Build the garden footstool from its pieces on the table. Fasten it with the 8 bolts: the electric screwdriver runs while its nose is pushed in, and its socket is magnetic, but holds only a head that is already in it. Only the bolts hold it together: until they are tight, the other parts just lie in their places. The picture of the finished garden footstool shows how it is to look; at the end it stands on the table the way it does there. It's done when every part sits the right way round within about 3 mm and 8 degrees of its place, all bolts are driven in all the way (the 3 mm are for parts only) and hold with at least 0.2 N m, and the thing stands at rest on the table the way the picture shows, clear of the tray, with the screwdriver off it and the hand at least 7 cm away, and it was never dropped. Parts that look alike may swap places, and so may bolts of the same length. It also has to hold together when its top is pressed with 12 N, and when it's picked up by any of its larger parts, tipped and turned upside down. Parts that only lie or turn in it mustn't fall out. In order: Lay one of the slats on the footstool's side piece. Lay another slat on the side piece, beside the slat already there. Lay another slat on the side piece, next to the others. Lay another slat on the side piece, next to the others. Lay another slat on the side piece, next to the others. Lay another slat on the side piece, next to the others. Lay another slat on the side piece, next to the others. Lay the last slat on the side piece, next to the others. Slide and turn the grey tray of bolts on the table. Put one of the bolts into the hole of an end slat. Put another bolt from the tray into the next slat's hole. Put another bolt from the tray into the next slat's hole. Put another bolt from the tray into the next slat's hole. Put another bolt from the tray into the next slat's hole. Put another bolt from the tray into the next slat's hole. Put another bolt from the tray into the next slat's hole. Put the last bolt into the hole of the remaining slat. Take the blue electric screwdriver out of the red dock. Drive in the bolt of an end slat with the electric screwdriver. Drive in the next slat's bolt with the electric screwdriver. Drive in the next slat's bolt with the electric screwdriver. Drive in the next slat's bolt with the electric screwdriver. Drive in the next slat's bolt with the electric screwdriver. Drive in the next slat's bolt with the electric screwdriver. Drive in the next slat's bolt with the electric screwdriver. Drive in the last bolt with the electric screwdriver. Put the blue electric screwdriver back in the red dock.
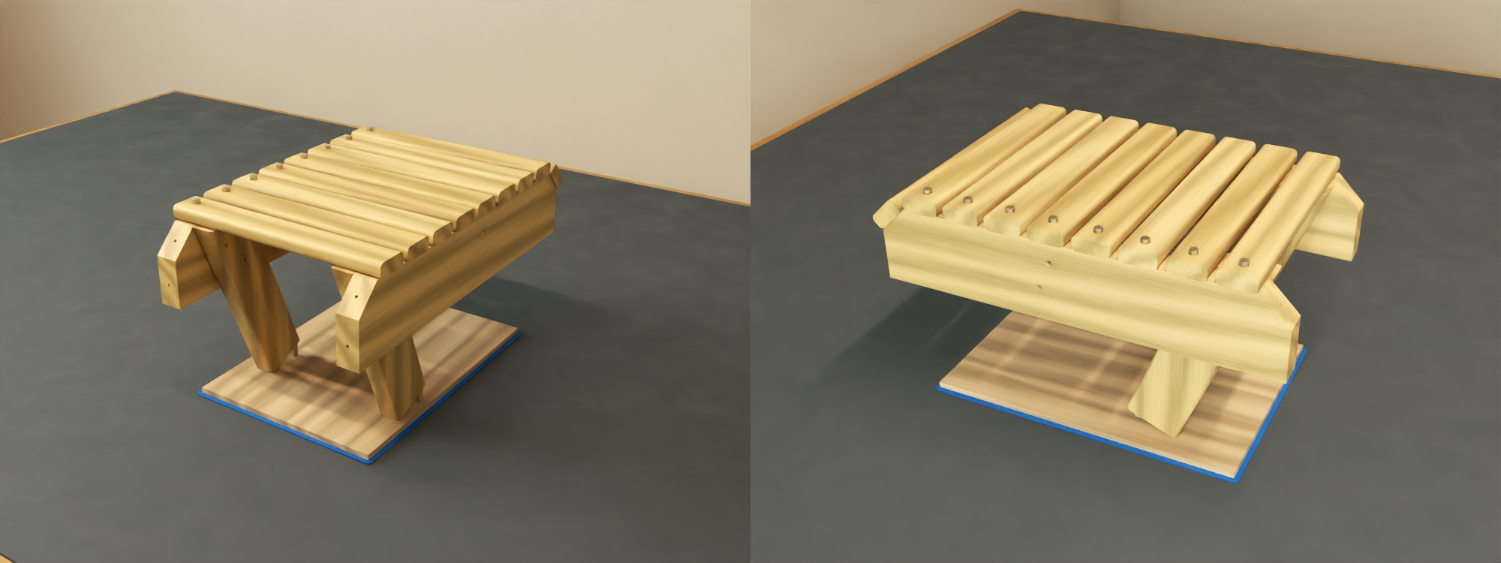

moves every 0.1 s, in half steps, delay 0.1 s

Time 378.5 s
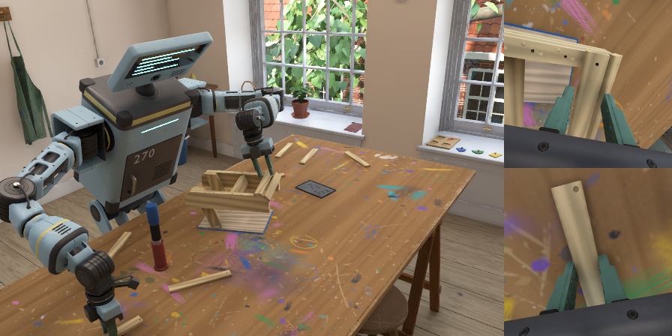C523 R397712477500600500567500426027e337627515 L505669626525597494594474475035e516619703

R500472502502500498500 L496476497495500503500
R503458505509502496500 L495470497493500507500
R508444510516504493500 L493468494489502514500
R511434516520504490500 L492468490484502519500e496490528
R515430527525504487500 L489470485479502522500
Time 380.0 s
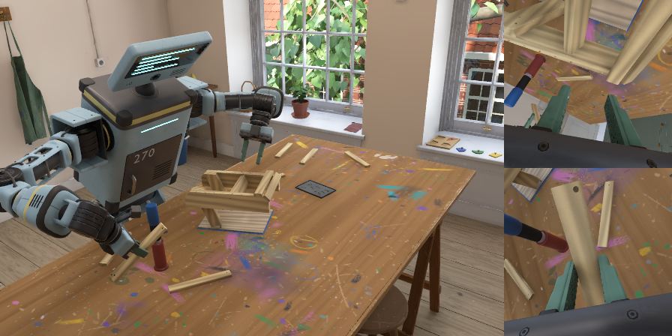C523 R423661513537571560562529427027e333620516 L489648608467575443594520473044e514624715

R557448573527506485500e509496498 L469486461476502526500e498520498
R558448575527504485500 L469486461474502525500
R558450577526504485500 L469484461474502525500
R556454575525506487500 L469486461476502526504
R557456573527506487500 L469488461476502526500
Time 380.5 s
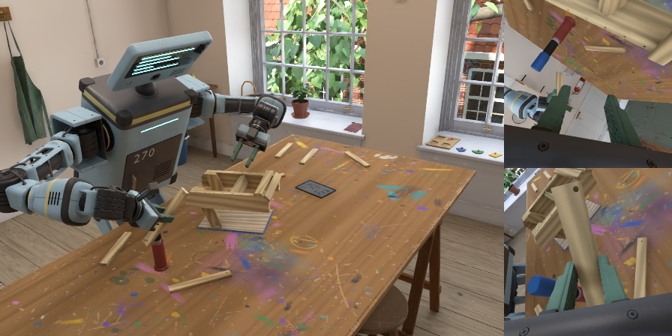C523 R439648534549549573563538432027e337620515 L480644597450550429586535464048e513632712

R556456575527506485500 L467488461476502526500
R556456577527506485500e523508497 L467490461476502526500
R556454575527506485500 L467490461476502526500
R558454575528506483500 L469492463476502526500
R560456577528506483500 L470490467477500524500e485554474
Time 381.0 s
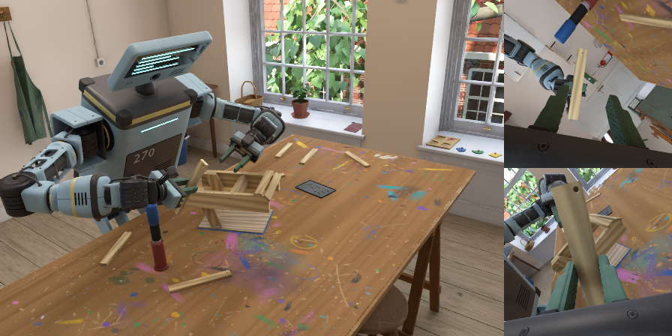C523 R453636553557524579565546439027e345624514 L472642588441523423577546455048e510646705

R557458573527506485500e543522498 L472490468477500522503
R549462561525506487500 L474492468482502521500
R536472544519504487500 L477494471487500516497
R523484527514502493500 L477498473492500509500
R511490515507502495500 L482498478495500503500
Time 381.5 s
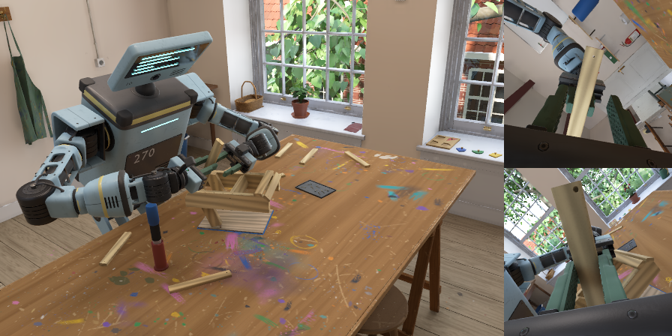C523 R465627568561500579568550447027e355630514 L465640579438501421568550447046e506658697

L487500485
L493500493
R500500500 L498500498
hold
hold
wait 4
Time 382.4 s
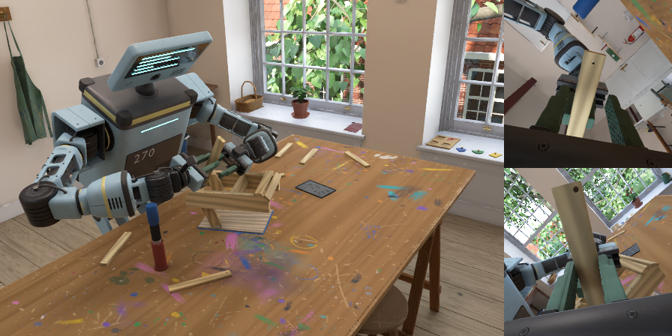C523 R465627569562500579568550447027e355631514 L464640577438500421568550447046e505658695

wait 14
L496500497
L495500495500500500503
L492498490e504494489
L489496485500500500495
L487496483
L485496483500500500496
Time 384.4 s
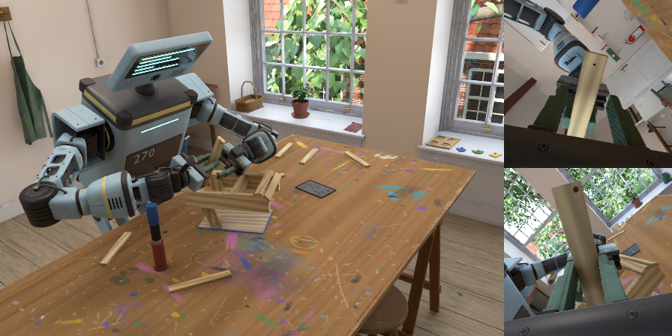C523 R465627569562500579568550447027e355631514 L461639574438500421568550447044e506657691

L487498485
L490500488
L494500491
L497498493
hold
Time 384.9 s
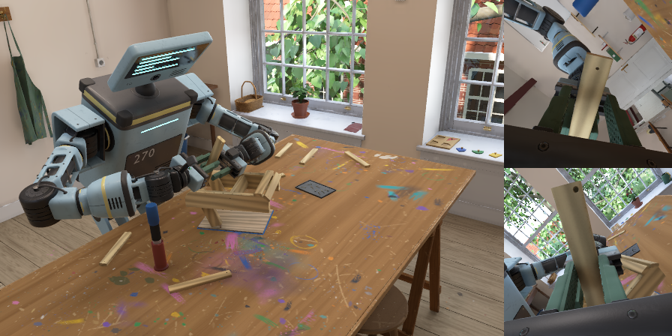C523 R465627569562500579568550447027e355631514 L459639571438500421568550447042e506657688

hold
L500500500498500500460
L500500500498500500460
L500502500500500502462
hold
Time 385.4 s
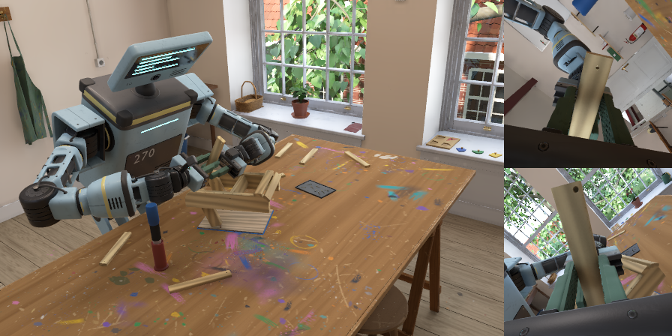C523 R465627569562500579568550447027e355631514 L459639571438499421568549446027e505658688

L500500500
hold
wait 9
R500500500500500500523
hold
hold
